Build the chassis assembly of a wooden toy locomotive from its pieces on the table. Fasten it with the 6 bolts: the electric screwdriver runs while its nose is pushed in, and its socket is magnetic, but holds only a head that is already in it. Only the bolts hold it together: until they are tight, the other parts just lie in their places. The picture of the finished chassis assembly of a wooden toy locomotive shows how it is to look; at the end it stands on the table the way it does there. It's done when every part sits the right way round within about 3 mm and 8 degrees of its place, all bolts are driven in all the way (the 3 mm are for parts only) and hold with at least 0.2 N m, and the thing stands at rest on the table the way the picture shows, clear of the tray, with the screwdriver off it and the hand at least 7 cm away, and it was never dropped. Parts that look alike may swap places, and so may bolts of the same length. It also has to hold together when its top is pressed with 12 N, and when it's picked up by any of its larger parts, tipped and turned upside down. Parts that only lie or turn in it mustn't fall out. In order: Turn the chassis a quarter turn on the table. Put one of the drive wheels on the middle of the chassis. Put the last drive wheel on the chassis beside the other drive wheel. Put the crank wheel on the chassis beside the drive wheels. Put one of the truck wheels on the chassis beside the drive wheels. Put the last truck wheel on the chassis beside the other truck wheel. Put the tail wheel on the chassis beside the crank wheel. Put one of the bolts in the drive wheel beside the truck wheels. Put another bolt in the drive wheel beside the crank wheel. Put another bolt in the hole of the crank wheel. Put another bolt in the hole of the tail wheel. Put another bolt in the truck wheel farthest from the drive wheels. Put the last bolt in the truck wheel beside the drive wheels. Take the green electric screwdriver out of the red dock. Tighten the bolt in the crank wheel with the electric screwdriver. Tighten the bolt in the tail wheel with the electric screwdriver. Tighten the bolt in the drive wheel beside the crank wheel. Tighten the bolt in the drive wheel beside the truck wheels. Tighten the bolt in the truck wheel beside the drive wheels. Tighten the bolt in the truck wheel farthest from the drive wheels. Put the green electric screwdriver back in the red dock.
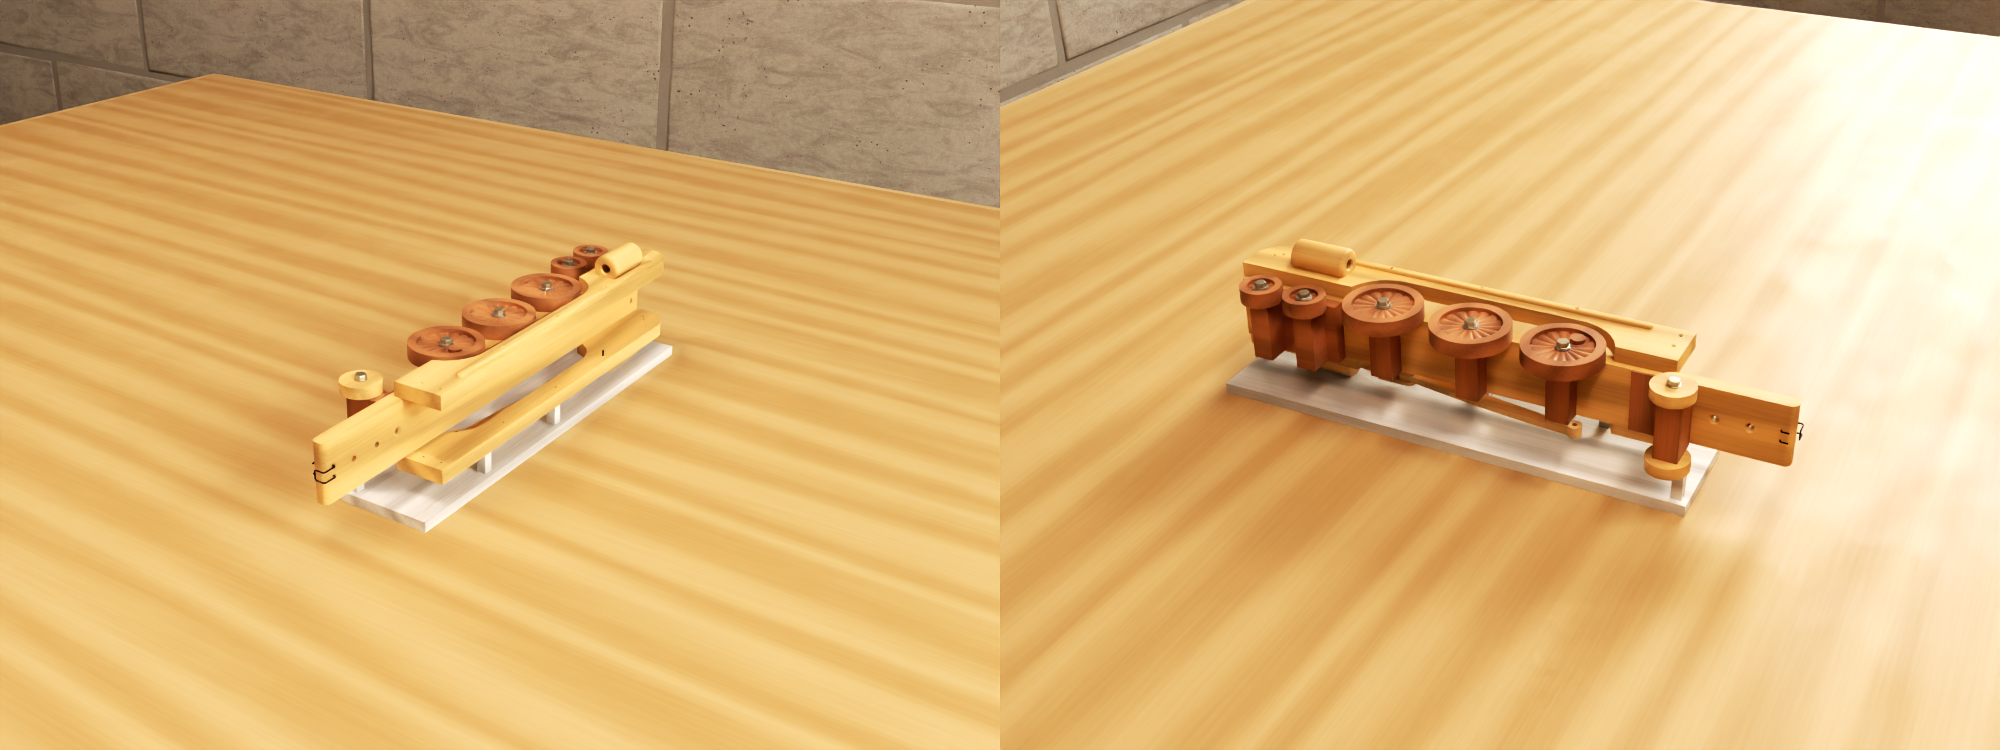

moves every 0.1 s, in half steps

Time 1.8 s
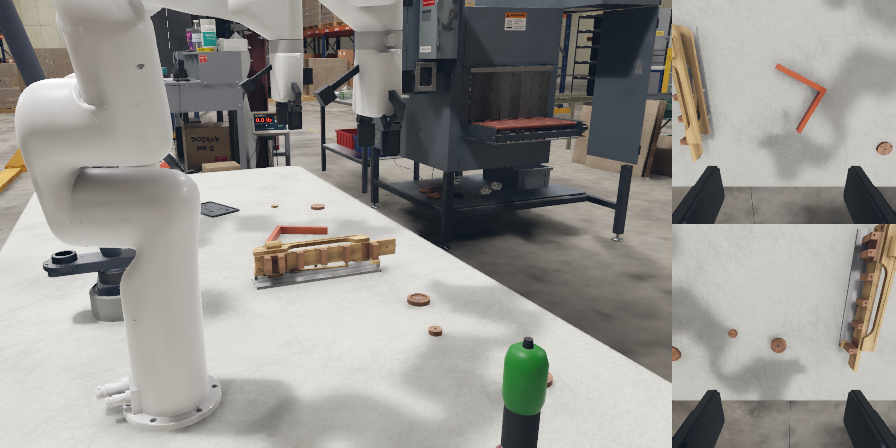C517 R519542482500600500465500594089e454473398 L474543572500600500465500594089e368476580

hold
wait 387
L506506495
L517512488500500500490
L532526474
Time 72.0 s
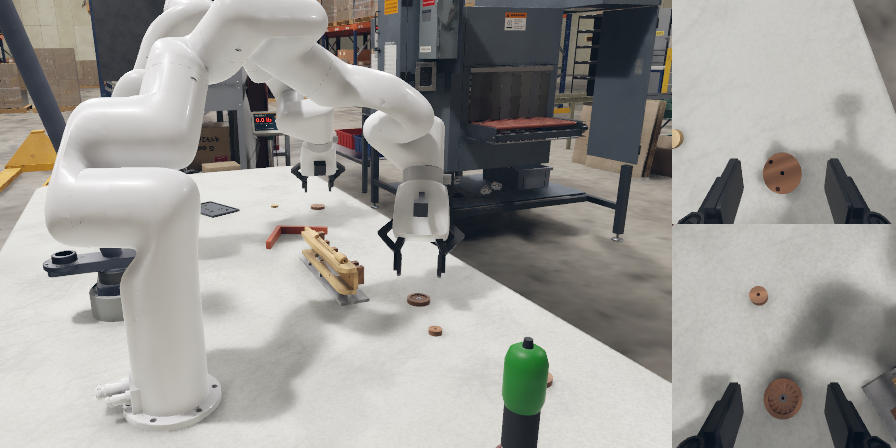C517 R538597484492586450401500516064e458500467 L487597656495587550599500512064e426483574

R500506500
R500514500500500500493
R502524501
R503530500501498498487
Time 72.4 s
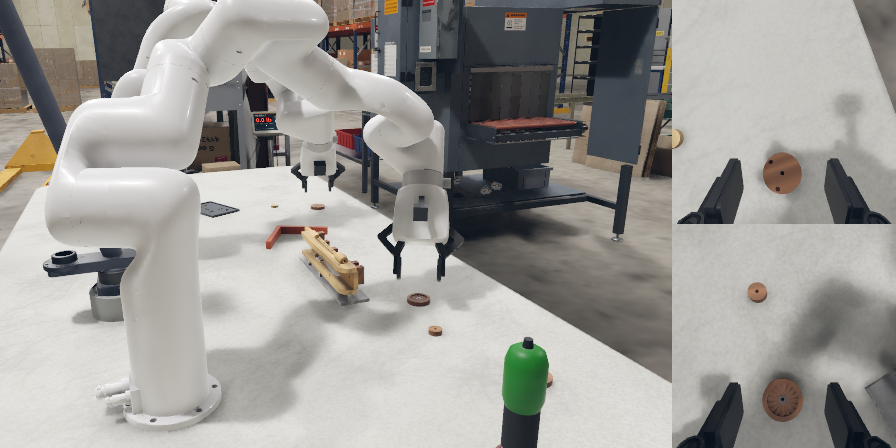C517 R538599484492586450401500516064e459501467 L487597656495587550599500512064e426483574

R502534501
R500530500
R500524500
R501516498
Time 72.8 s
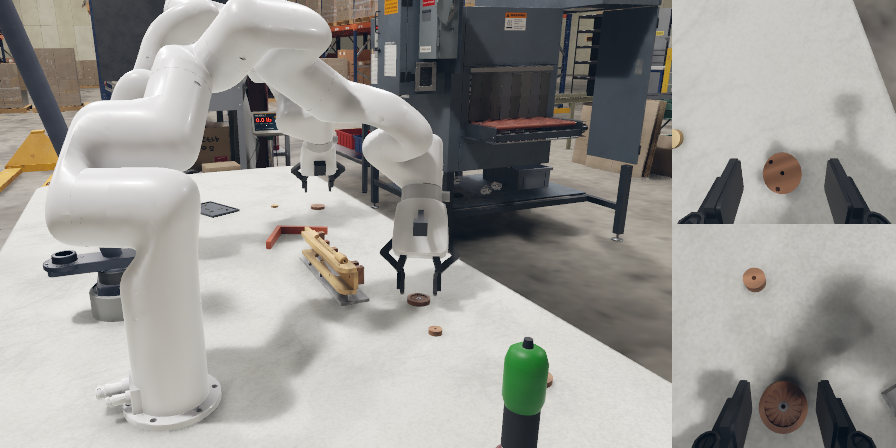C517 R538606484492587451401500515051e459504469 L487597656495587550599500512064e426483574

R500510500
R499506502
hold
hold
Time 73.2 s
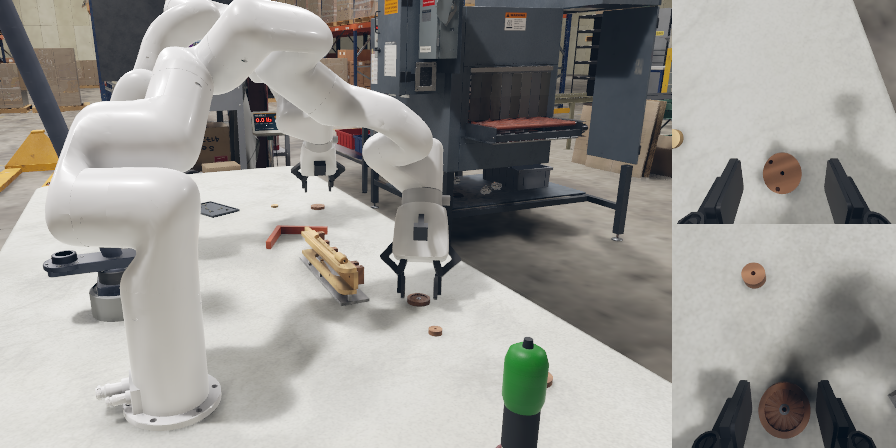C517 R538608484493587451401500516051e459504469 L487597656495587550599500512064e426483574

hold
hold
Re513490490
hold
hold
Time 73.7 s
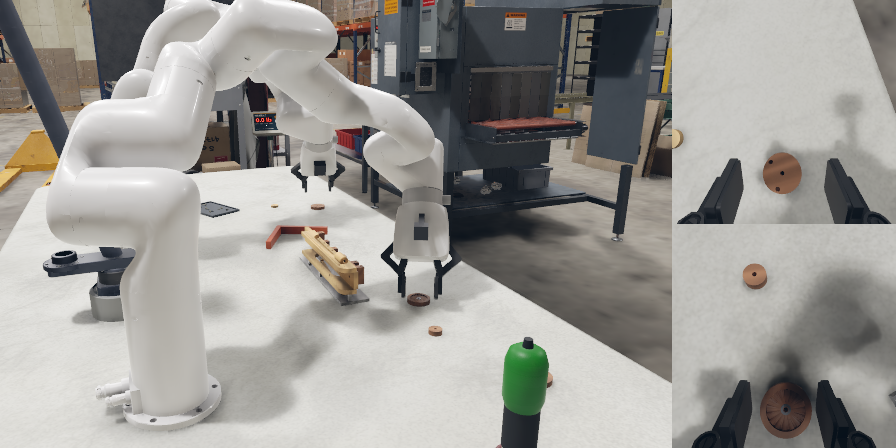C517 R538607484493587451401501516051e461503468 L487597656495587550599500512064e426483574

hold
hold
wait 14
R500500500500500500486
hold
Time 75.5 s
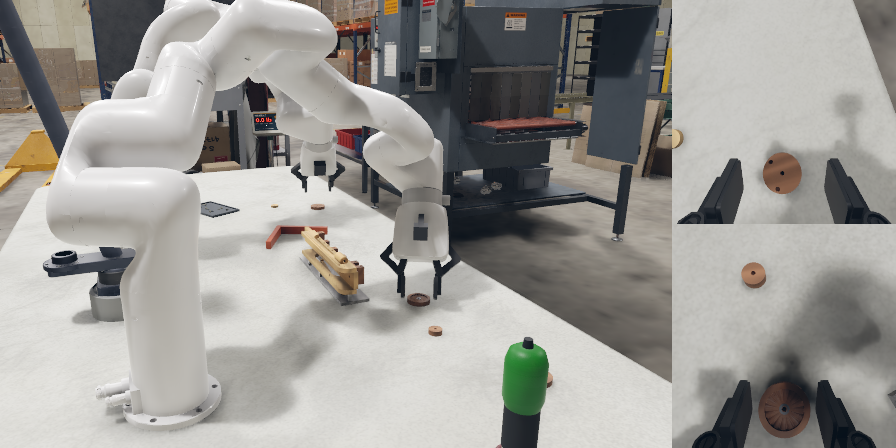C517 R538608484493587451401500516051e461503468 L487597656495587550599500512064e426483574

hold
hold
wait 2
R500500500500500500495
hold
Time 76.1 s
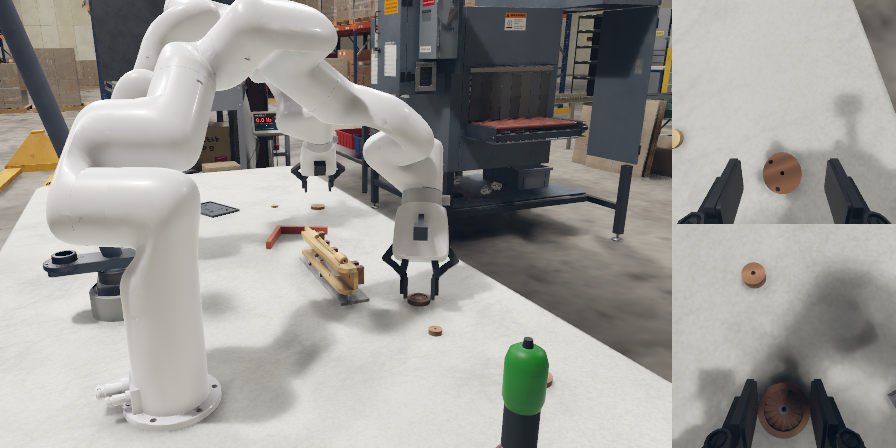C517 R538608484493587451401500516041e461503468 L487597656495587550599500512064e426483574

hold
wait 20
R500496500
R500490500
R500478500503500500500
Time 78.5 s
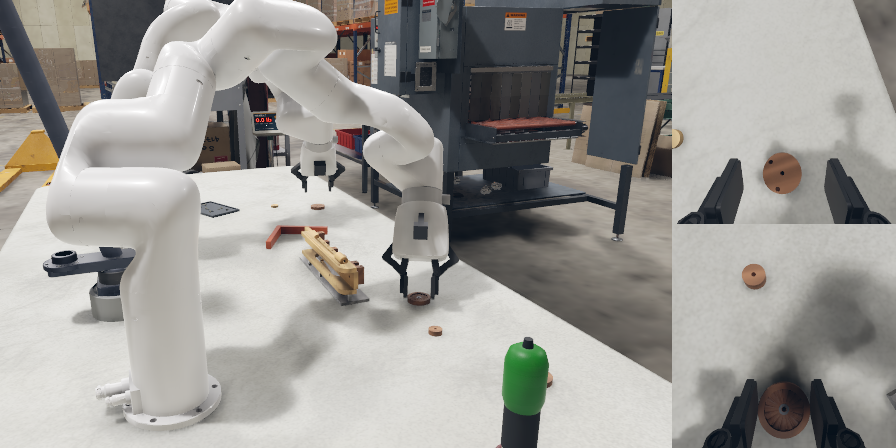C517 R538607484493587451401500515041e461503468 L487597656495587550599500512064e426483574

R498468499507500500500
R497458498517500500500
R493454490530502503500
R489448484548502503500
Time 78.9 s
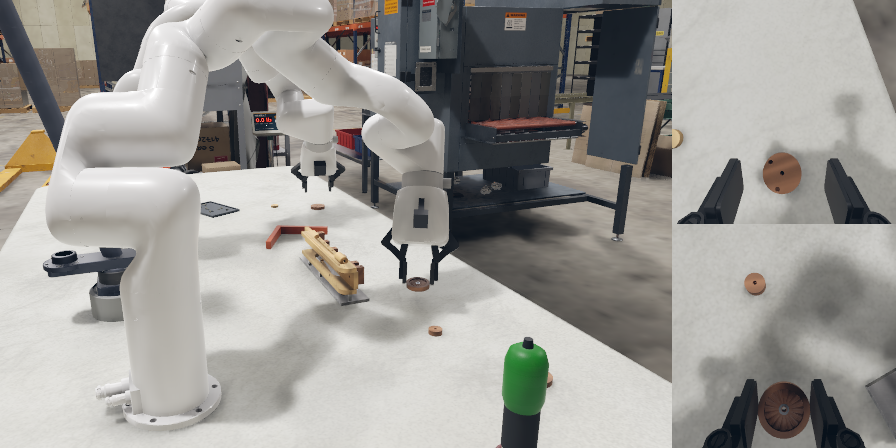C517 R537599483492592462401498516041e459494460 L487597656495587550599500511064e426483574

R484448478562500504500
R479450477570500502500
R479450475573500502500
R481446476575500503500
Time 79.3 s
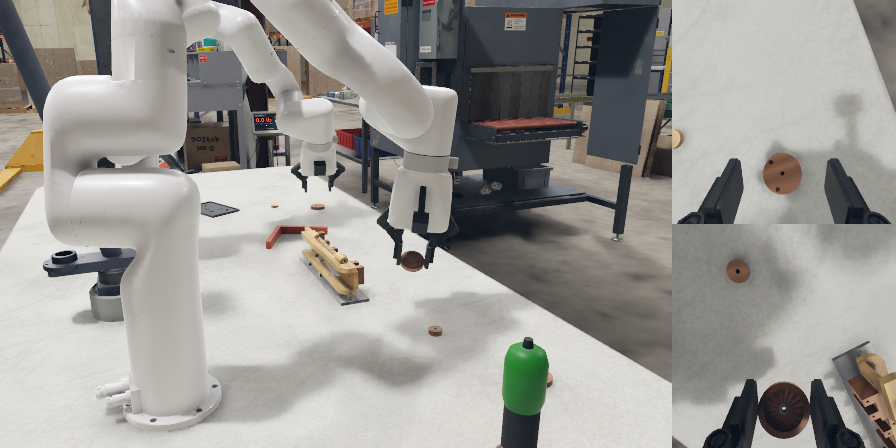C517 R534589480490600502401490513041e458476431 L487597656494587550599500512064e426483574

R480442473578502503500
R480440473576502502500e492494330
R478442476574500500500
R481446478570500502500e493530355
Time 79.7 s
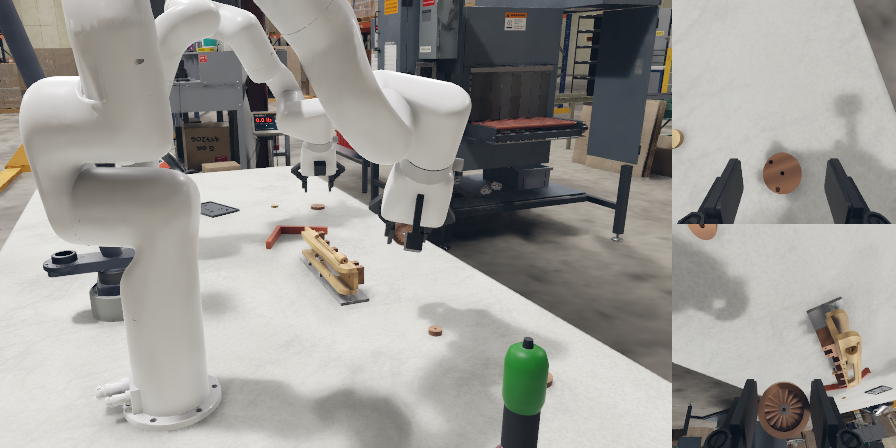C517 R530577474490584553401484506041e456474395 L487597656494587550599500512064e426483574

R483452480563500502500
R486464485546500502500
R492476487532500501500
R496484495517500500500
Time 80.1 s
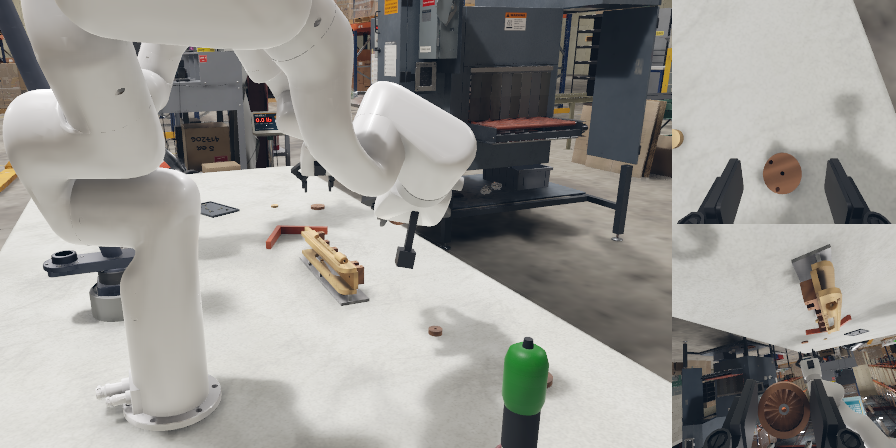C517 R526568470489554583402482499041e455481375 L487597656494587550599500512064e426483574

R498494496
hold
R501500498500500500500
R502500501
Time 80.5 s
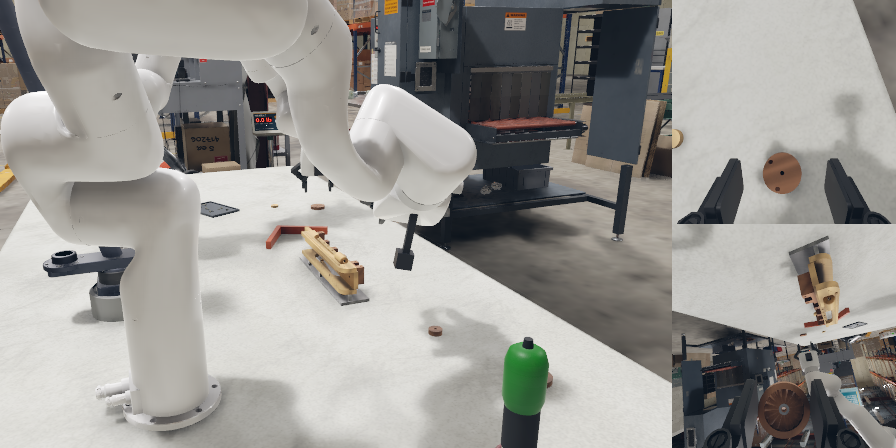C517 R526567470489552585402482499041e454481373 L487597656494587550599500512064e426483574

hold
hold
hold
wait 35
R502498501500500497500
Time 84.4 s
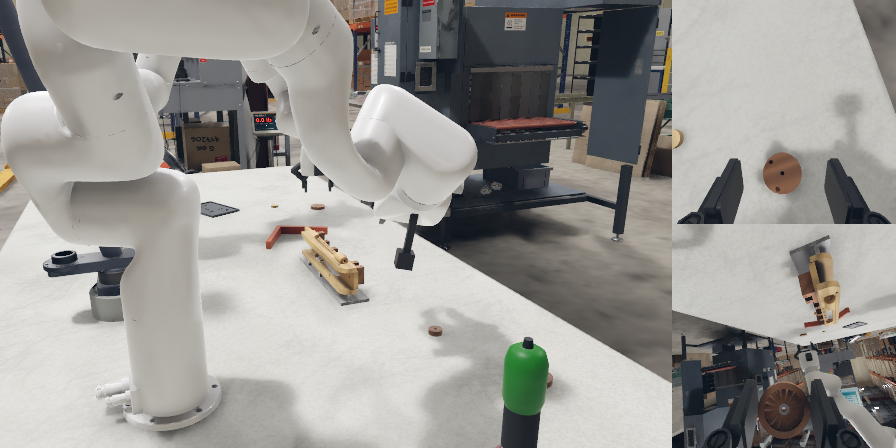C517 R526567470490552585402482499041e455481373 L487597656494587550599500512064e426483574

R504490505499496492500
R506478512493492482500
R513462527488486469500
R516452539483480455500
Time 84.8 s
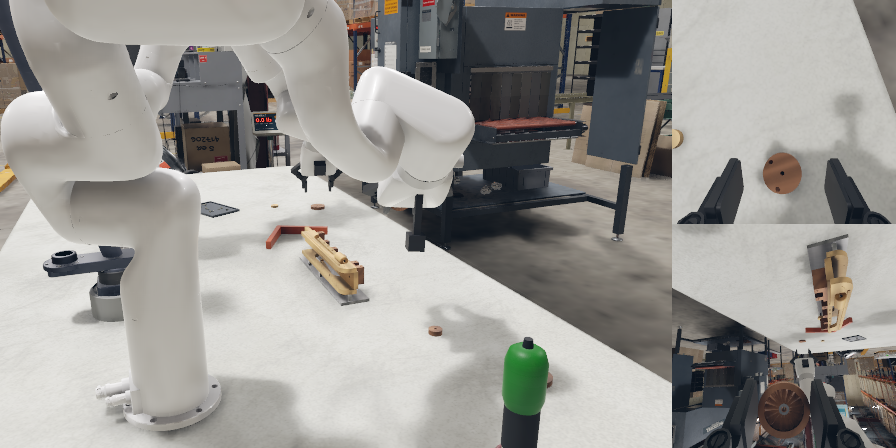C517 R528562474492558581400499492041e453481374 L487597656495587550599500512064e426483574

R521444553481474446500e493490520
R522442561478468439500
R519450572478464439500
R514460578477462441500
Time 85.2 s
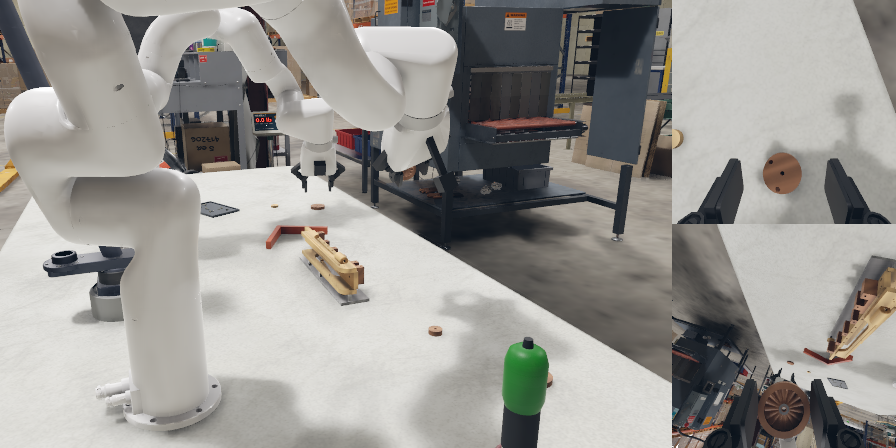C517 R533551487502572570414537465041e453477381 L487597656495587550599500512064e426483574

R506474582475462444500
R495482584475460447500
R477492585475456447500
R462498574474456448500
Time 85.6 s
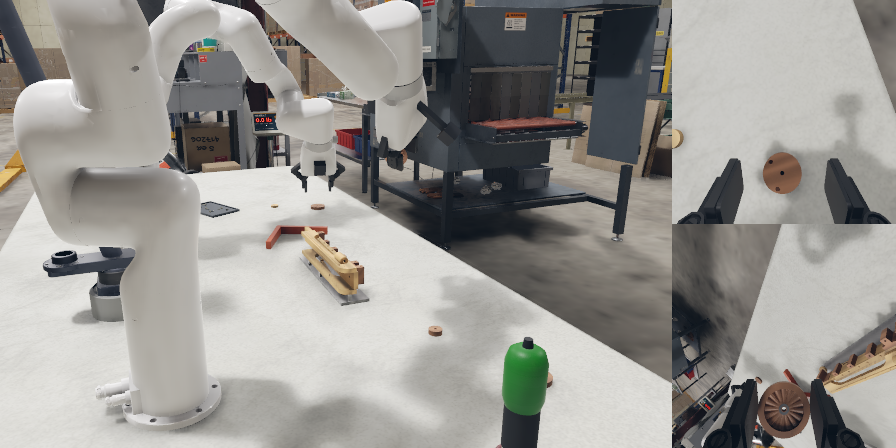C517 R530547504513581558448555435041e454473395 L487597656495587550599500511064e426483574

R442506564473452450500
R429510552473450453500
R423524533473450455500
R419536522474448458500
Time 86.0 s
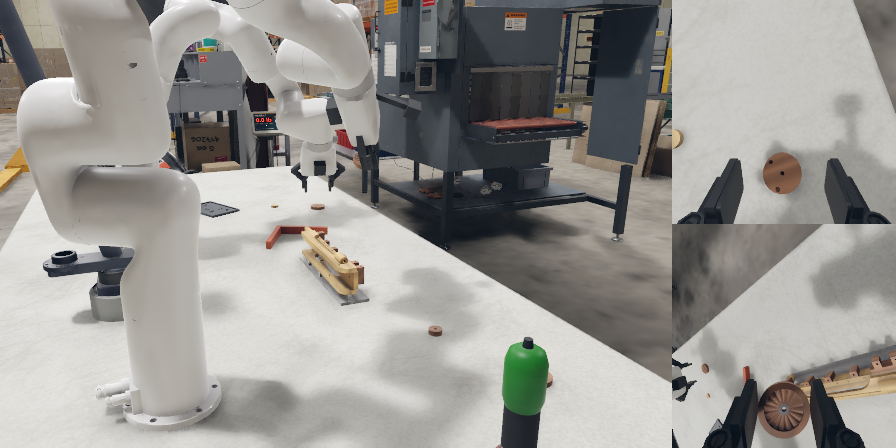C517 R515551514523585547495549413041e451472400 L487597656495587550599500512064e426483574

R426552512473448460500
R435564507471448461500
R440580500470446463500
R446586495472446464500
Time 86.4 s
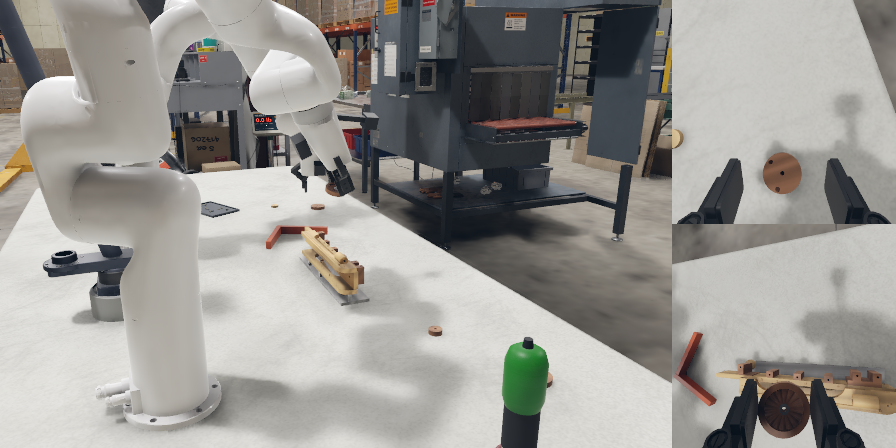C517 R502565515530587539540526412041e449472404 L487597656495587550599500512064e426483574

R456586495474448468500
R464580498476452472500
R478570499483464480500
R484554498487474488500
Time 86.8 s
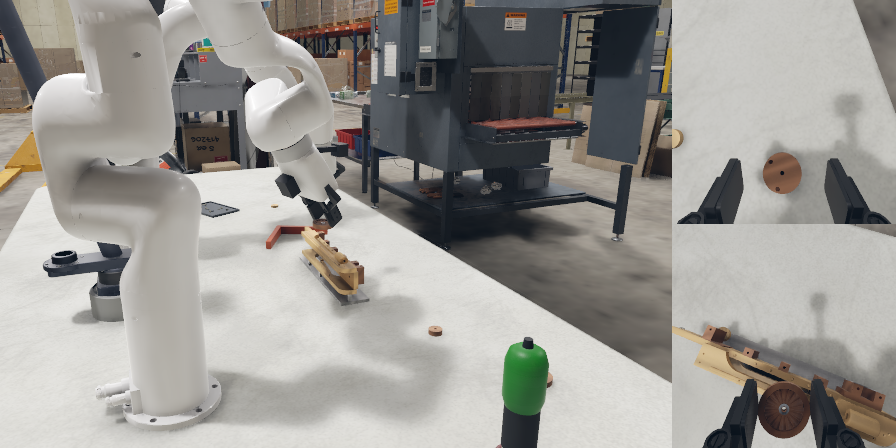C517 R496581515535587536568503427041e450472414 L487597656495587550599500511064e426483574

R494534498492486494500
R497516500
hold
hold
R500500500
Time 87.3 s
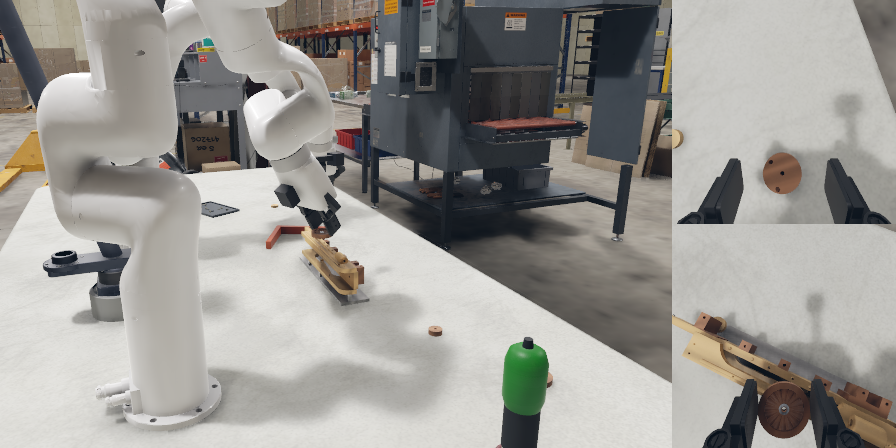C517 R495584515534587535571500430041e451472417 L487597656495587550599500512064e426483574

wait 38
R502500501
R505502506
R512504511
R517504518
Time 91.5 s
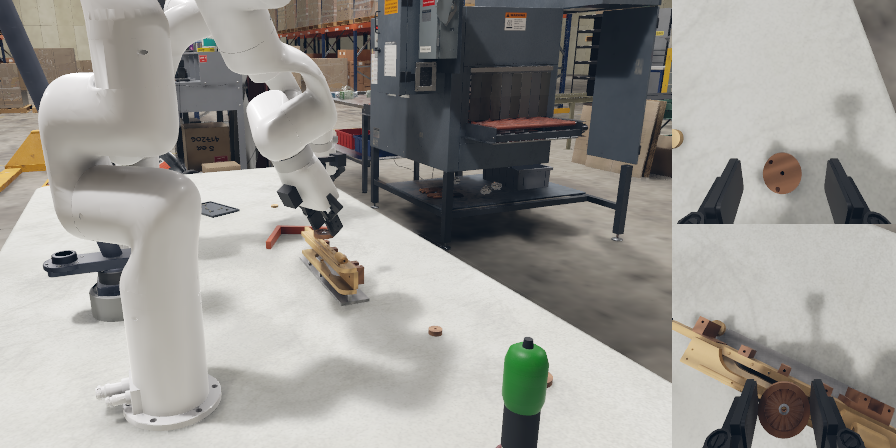C517 R496585516534587535571500430041e452472419 L487597656494587550599500512064e426483574

R523506522501500498500
R521512523
R517518518
R510520513
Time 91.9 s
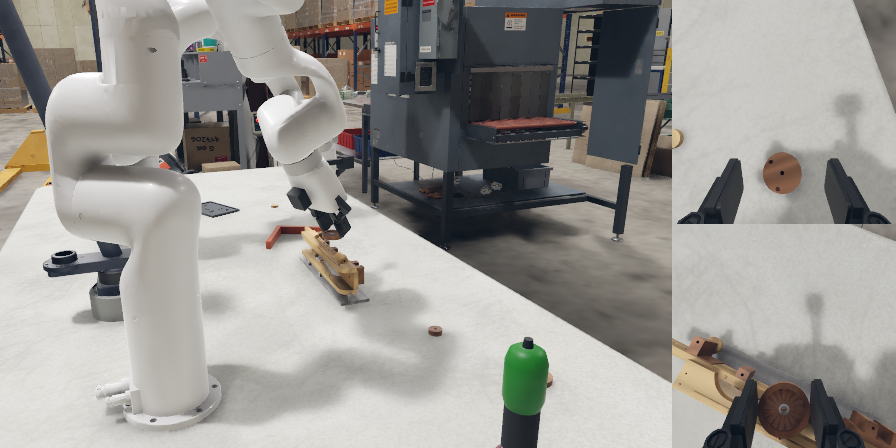C517 R500587520535587536571500430041e454474425 L487597656495587550599500512064e426483574

R506524502
R502522501
R500516503
R498512499
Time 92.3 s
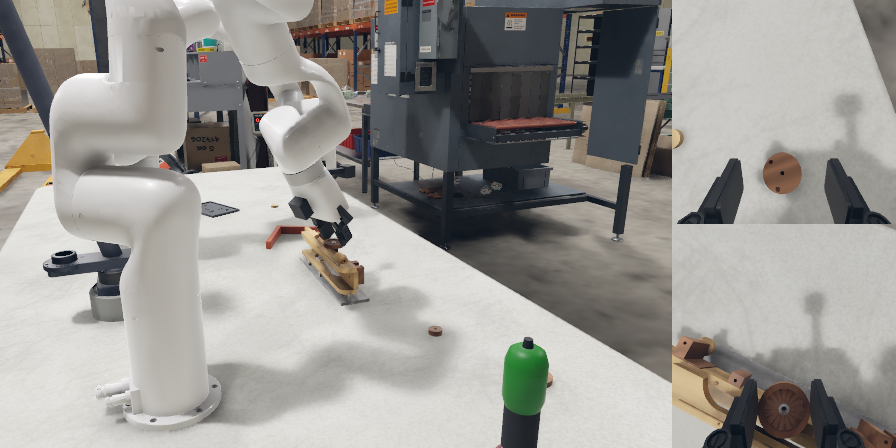C517 R501592521535587535571500430041e456475429 L487597656495587550599500512064e426483574

hold
R500502500
hold
hold
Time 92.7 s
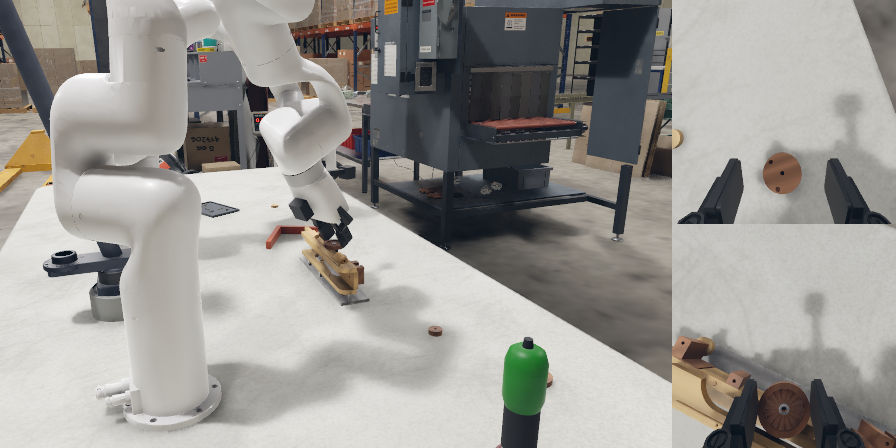C517 R501592521535587536571500430041e456475430 L487597656495587550599500512064e426483574

hold
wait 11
R500502500
R500504500
R500504500
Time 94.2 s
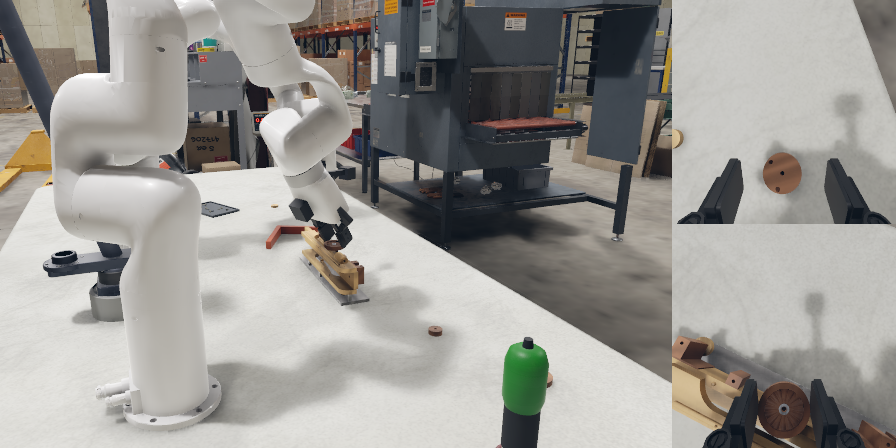C517 R501592521535587535571500430041e456475430 L487597656495587550599500512064e426483574

R500502500
hold
R500504500
hold
hold
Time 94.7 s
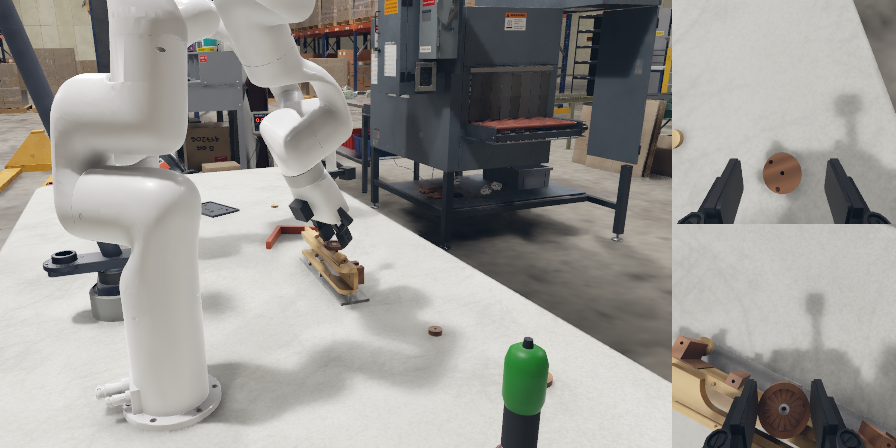C517 R501592521535587536571500430041e456475430 L487597656495587550599500512064e426483574

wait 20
R500502500
R500500500500500500514
R500500500500500500504
hold
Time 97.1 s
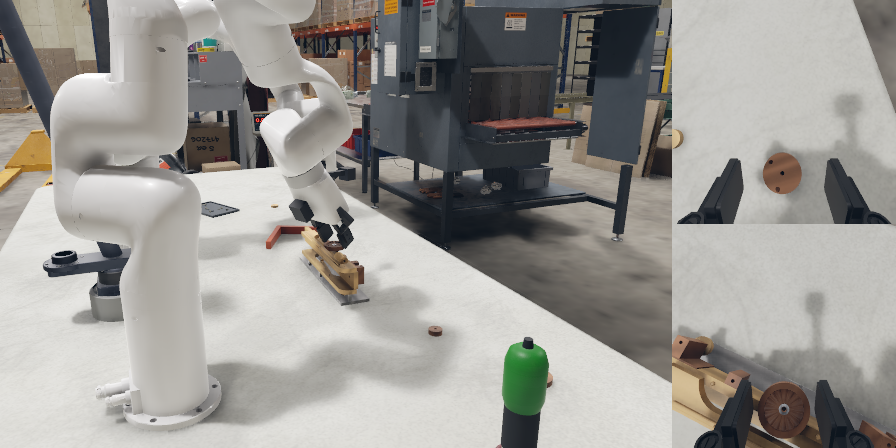C517 R501592521535587536571500430054e456475430 L487597656495587550599500512064e426483574

hold
hold
hold
hold
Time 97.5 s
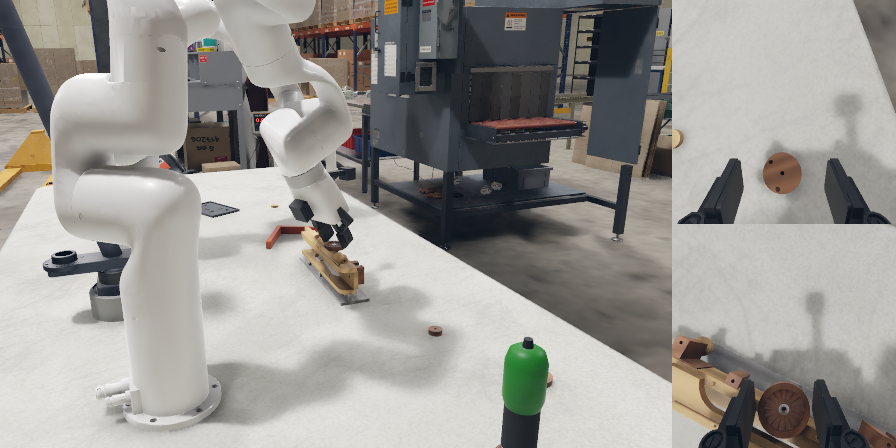C517 R501592521535587536571500430045e456475430 L487597656495587550599500512064e426483574

R500496500
R500494500
R500488500
R500484500
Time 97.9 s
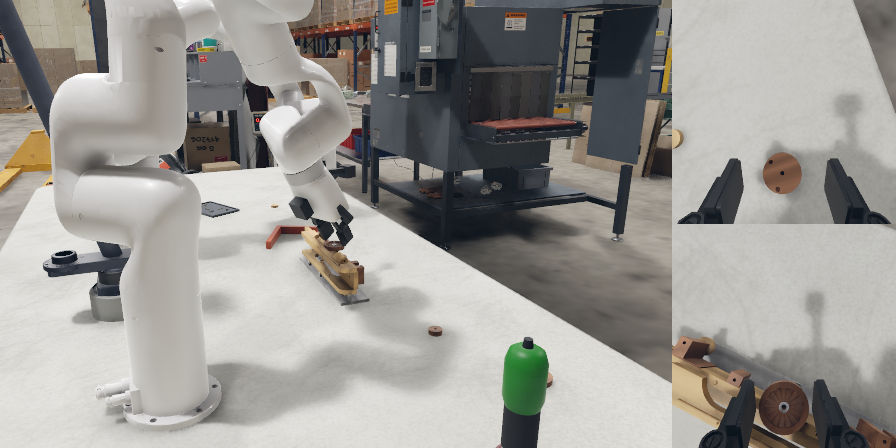C517 R501591521535587536571500430046e456475429 L487597656495587550599500512064e426483574

R499478502
R498480499
R500484500
R503486500
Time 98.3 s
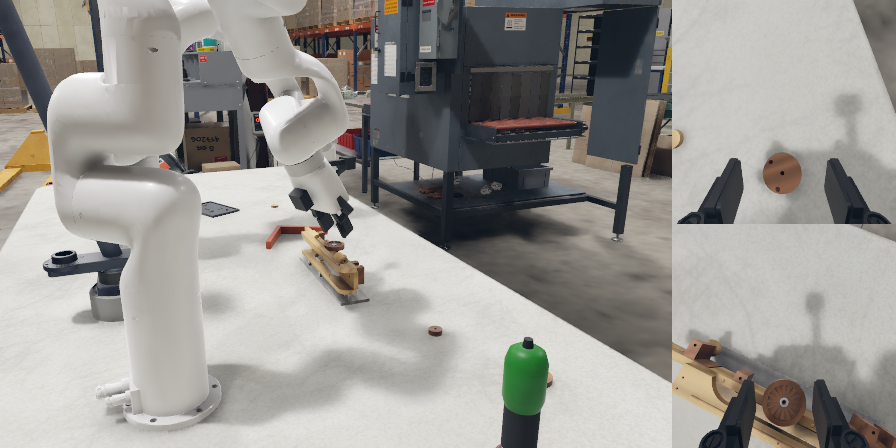C517 R501587521535587536571500430045e455474426 L487597656495587550599500512064e426483574

hold
hold
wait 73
L500502500
L500506500
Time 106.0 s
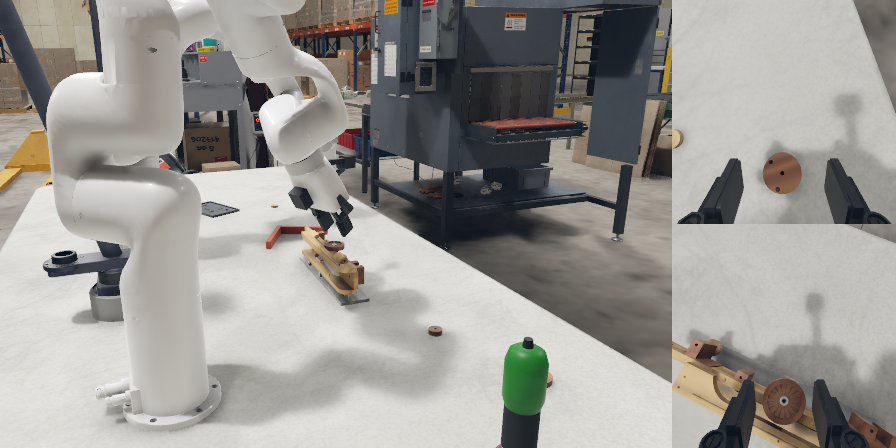C517 R501586521535587536571500430045e454474425 L487597656495587550599500512064e426483574

L497514500500498500493
L497524500
L497530500500498500487
L498534499
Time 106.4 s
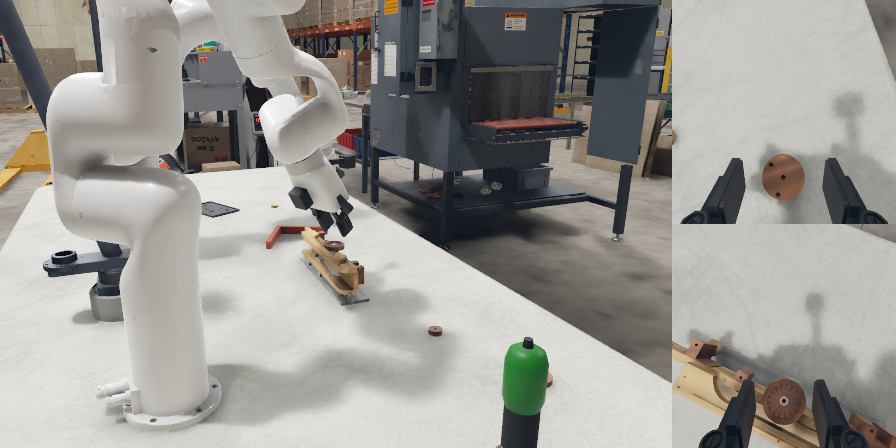C517 R501586521535587536571500430045e454474425 L486602656494587549599500513057e429485575

L500528500500498500500
L498526499
L499516502
L500510500
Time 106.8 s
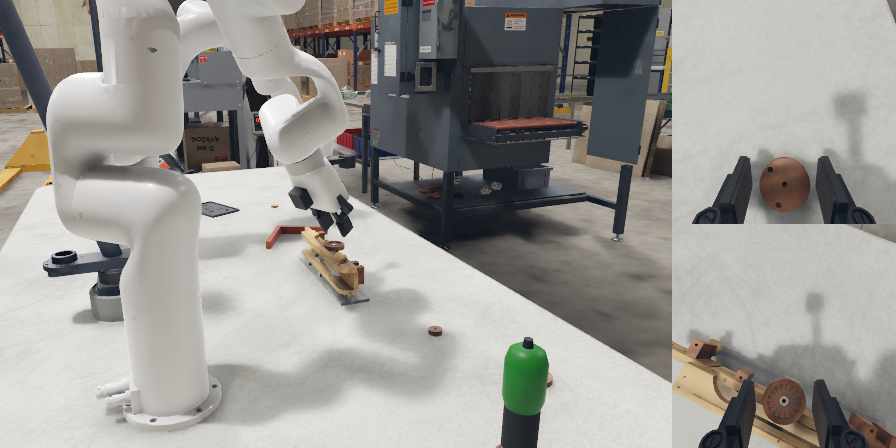C517 R501586521535587536571500430045e454474425 L486607656493587549599500514051e432488575

hold
L500502500
hold
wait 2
Le507504490
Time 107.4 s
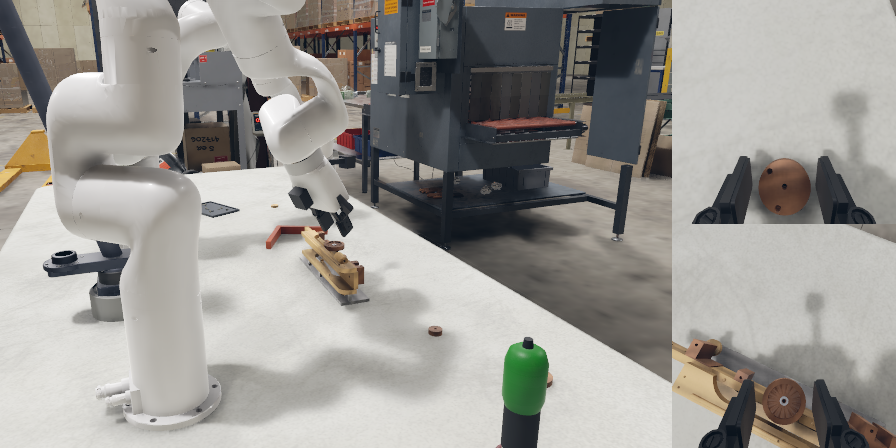C517 R501586521535587536571500430045e454474425 L486608656493587549599500514051e433488575

hold
hold
hold
hold
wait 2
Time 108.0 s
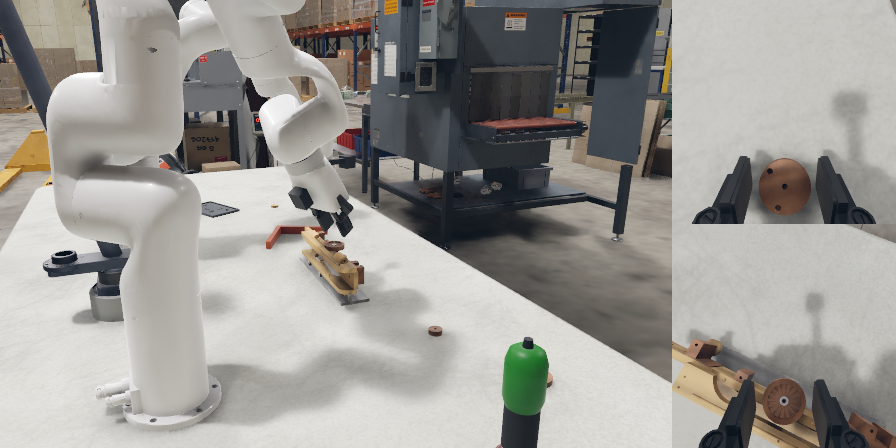C517 R501586521535587536571500430045e454474425 L486608656493587549599500514051e434488574

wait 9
L500500500500500500486
hold
hold
hold
hold
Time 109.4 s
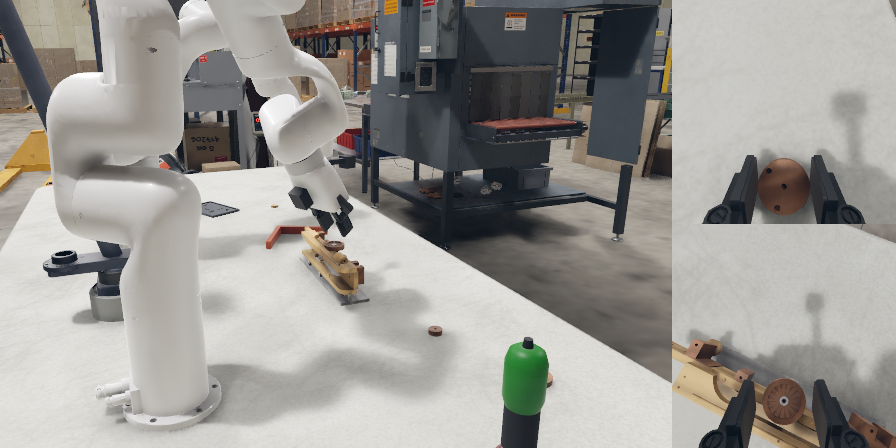C517 R501586521535587536571500430045e454474425 L486608656493587549599500514042e434488574

hold
L500500500500500500495
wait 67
L500496500
L500490500
L501478498
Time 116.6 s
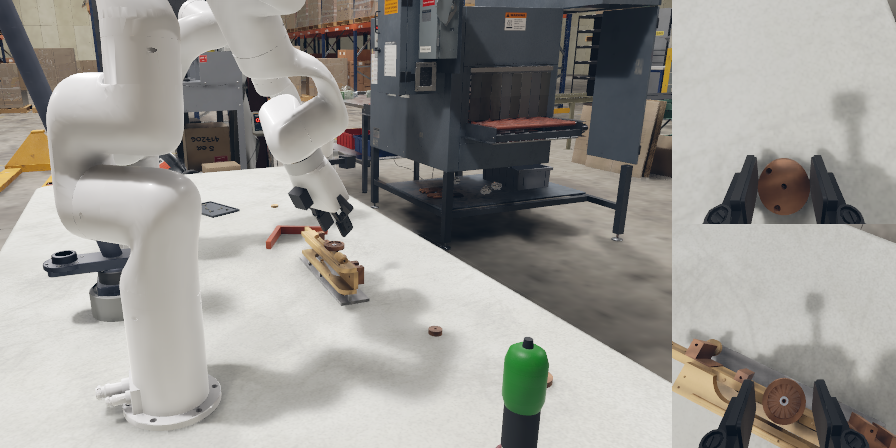C517 R501586521535587536571500430045e454474425 L486607656493587549599500514041e433488574

L499468494496498502500
L500454483487496500500
L503440470477494498500
L504432448465494497500
